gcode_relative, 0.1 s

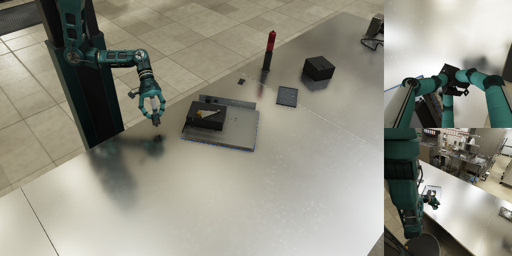R 350 82 87, 36 -13 -92, -85 37 -38, 22, tips 0 -10 151, 20 11 151, -22 13 151. Base. Camera 1175 -422 932, -55 47 -69, 66 75 0

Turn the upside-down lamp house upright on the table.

G91 G1 X0.9 Y-0.4 Z-2.8 A-1.9 B-3.3 C0.2 S7.4
